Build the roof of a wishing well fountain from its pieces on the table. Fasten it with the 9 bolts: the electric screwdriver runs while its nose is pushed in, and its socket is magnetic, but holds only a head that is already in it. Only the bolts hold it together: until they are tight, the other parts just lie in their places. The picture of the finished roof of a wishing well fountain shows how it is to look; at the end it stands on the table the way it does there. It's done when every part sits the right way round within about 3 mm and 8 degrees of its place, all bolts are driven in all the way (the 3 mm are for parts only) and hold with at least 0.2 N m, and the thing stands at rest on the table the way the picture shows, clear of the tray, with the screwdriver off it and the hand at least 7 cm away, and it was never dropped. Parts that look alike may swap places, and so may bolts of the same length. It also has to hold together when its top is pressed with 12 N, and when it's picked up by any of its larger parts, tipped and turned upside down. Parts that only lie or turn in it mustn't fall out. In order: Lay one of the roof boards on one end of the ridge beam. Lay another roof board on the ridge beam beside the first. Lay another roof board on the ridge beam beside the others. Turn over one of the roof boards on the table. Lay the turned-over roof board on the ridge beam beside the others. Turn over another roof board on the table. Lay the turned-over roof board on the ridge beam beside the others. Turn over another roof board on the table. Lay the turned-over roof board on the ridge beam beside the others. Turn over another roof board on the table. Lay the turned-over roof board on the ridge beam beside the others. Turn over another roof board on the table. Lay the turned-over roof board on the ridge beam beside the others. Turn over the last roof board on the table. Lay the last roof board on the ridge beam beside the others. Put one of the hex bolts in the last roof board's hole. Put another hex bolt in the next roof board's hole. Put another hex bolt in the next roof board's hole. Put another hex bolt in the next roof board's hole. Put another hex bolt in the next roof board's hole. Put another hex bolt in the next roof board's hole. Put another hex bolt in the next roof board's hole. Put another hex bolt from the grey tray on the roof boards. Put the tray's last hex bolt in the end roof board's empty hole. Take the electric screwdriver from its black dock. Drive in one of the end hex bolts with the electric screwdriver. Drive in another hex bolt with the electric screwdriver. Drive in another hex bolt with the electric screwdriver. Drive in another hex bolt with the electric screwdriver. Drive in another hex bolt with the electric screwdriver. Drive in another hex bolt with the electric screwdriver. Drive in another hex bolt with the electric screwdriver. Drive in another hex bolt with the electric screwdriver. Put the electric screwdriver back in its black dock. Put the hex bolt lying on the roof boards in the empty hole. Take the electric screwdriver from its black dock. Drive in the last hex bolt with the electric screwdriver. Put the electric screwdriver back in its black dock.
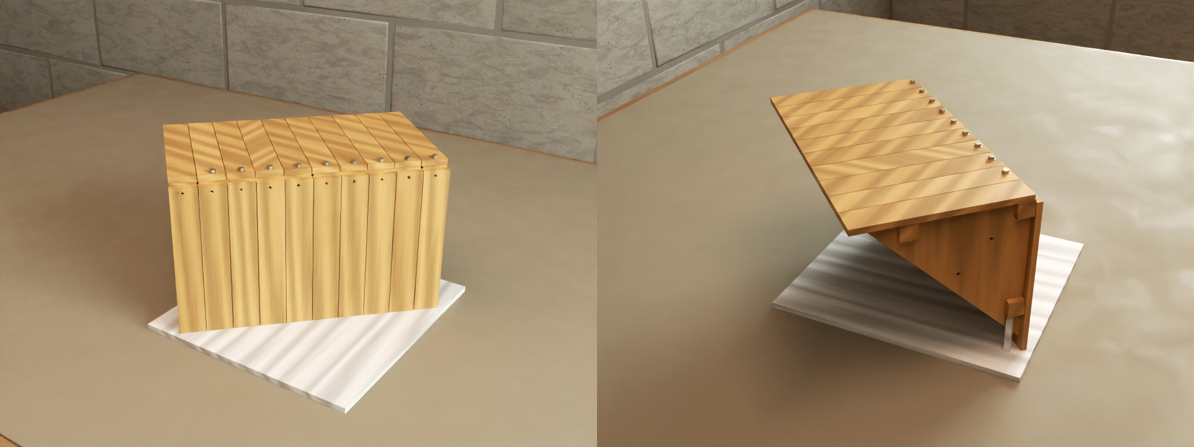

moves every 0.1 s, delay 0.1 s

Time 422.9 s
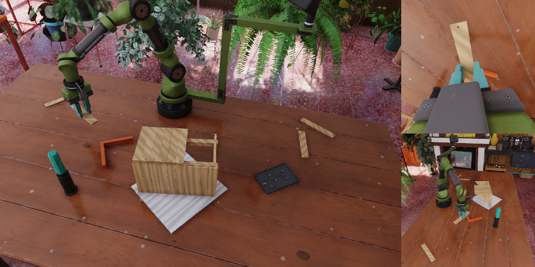C544 R394686467500600499560500580026e452594506

R533479463500475500500
R534479464500475499500
R535480466500474499500
R536480468500474500500
R538480470500474500500
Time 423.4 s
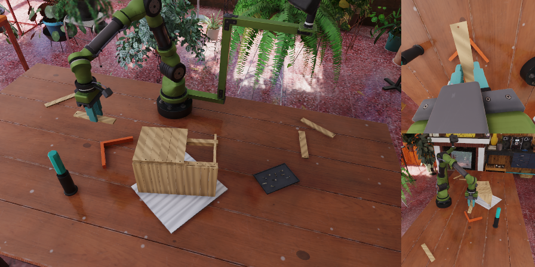C544 R414674449500600500515500599026e460591506

R539481471500475499500
R541483471500475499500
R544485472500474500500
R546486474500474500500
R546487476500474499500
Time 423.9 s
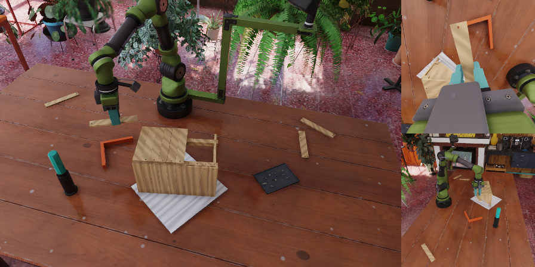C544 R438665435500600500467500594026e465591505

R547489477500473500500
R548490479500472500500
R549491481500472499500
R549493483500472499500
R549495486500471500500
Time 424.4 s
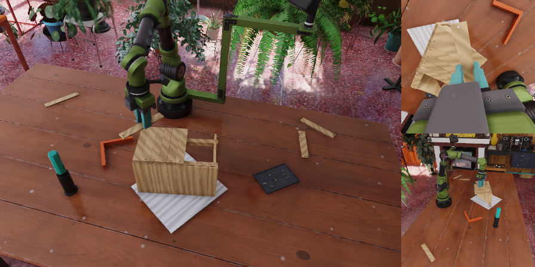C544 R467660425501600501420500560026e469591502

R550496490500471500500e501502493
R550498491500472499500
R548501491500473499500
R545507491500476499500
R537514493499480500500
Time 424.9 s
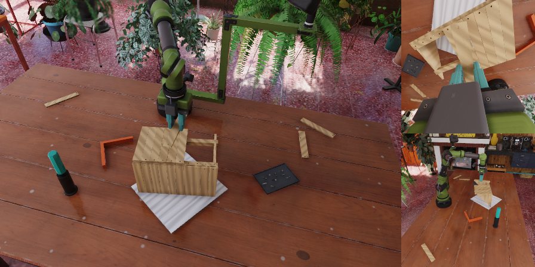C544 R491660422501600501402500519026e470593495

R524521495499486500500
R513526497500492500500
R505525498
R501520500
R499512501
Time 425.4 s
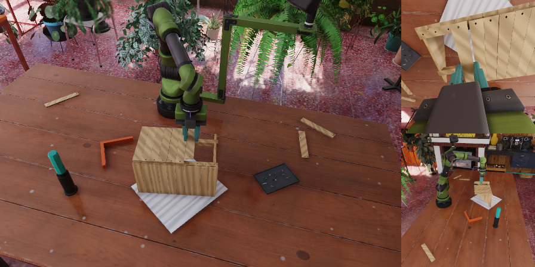C544 R498673421500600501400500505026e470595490

hold
hold
hold
R500500500
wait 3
R500501500
R500505499
R500509500
